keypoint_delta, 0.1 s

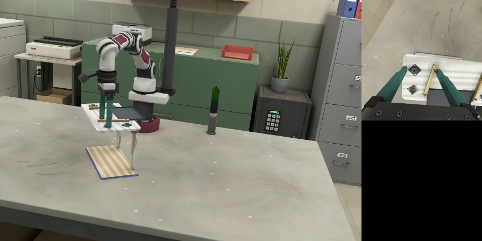R -222 459 1303, 0 100 1, -42 -1 91, 80. Camera 669, 3 32 95, 100 -9 0

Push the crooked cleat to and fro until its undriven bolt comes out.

R500505500500500500500500500
